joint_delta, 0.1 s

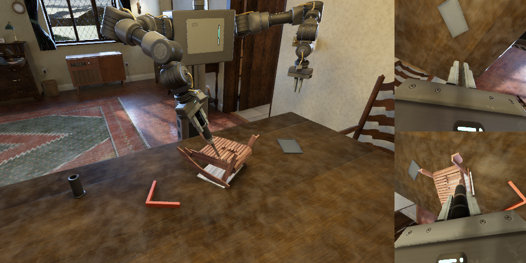R joints 100 36 -118 80 -47 26 -68, 621 -249 295, 6 43 -90, 51 -79 -34, 30. L joints 110 58 -125 119 -69 1 -99, 430 399 284, 0 0 -100, -92 -40 0, 9. Torso joints 866. Base. Camera 1287 -552 657, -81 34 -47, 40 92 -2

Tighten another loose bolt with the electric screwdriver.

R532423488492439471546470 L500502500499501500497499 B500500500
